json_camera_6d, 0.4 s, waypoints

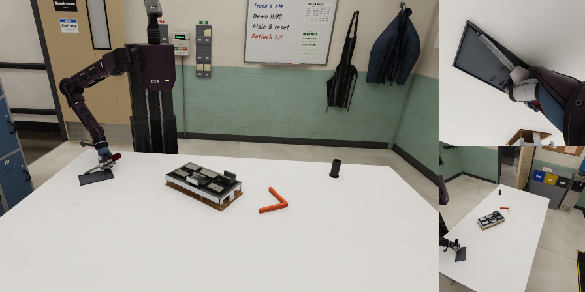R -543 113 1275, 47 58 -67, 1 75 66, 0, tips 30 55 85, 16 29 61, 5 28 61, -7 23 58, -18 23 57. Base. Camera 671, 2 -91 -41
{"arm": {"position": [-0.543, 0.113, 1.275], "rotation": [-0.884, 0.316, -0.345, 0.014, 0.754, 0.657], "gripper": 0.000, "thumb": [0.030, 0.055, 0.085], "index": [0.016, 0.029, 0.061], "middle": [0.005, 0.028, 0.061], "ring": [-0.007, 0.023, 0.058], "little": [-0.018, 0.023, 0.057]}, "base": [0.000, 0.000, 0.000]}

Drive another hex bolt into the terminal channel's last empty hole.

{"arm": {"position": [-0.547, 0.117, 1.270], "rotation": [-0.905, 0.288, -0.314, 0.028, 0.776, 0.630], "gripper": 0.000, "thumb": [0.029, 0.059, 0.083], "index": [0.018, 0.038, 0.044], "middle": [0.006, 0.037, 0.047], "ring": [-0.009, 0.036, 0.047], "little": [-0.019, 0.034, 0.037]}, "base": [0.000, 0.000, 0.000]}
